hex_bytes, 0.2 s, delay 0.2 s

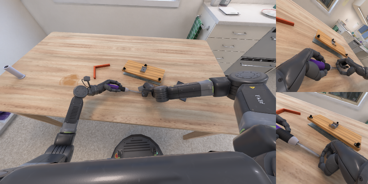R 33 563 348, -38 92 3, 3 -2 100, 0, tips 18 39 106, 19 52 108, 6 44 66, -10 42 59, -22 41 54. L -121 509 352, 93 34 -13, -6 -19 -98, 23, tips 15 -26 124, 23 -64 125, 7 -65 125, -11 -43 56, -22 -42 51. Base. Head -3 53. Camera 560, 0 84 54, 100 0 0

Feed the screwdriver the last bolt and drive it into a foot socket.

8148007FD800800800FFF800800800800800800800800800800800800800800800800800800800800800EA5800800800800800800800800800800800800800800800800800800800800
